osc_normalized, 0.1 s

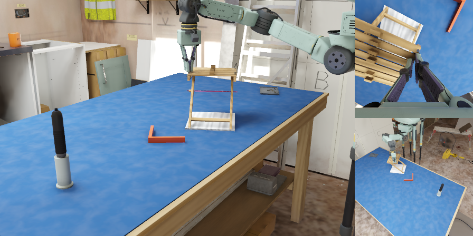R 746 268 227, 2 -2 -100, 63 78 0, 5. Base. Camera -122 1554 529, 56 -77 -32, -81 -58 -1

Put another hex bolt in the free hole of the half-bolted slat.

[-0.002, -0.006, 0.000, 0.000, 0.000, 0.000, 1.00, 0.000, 0.000, 0.000]
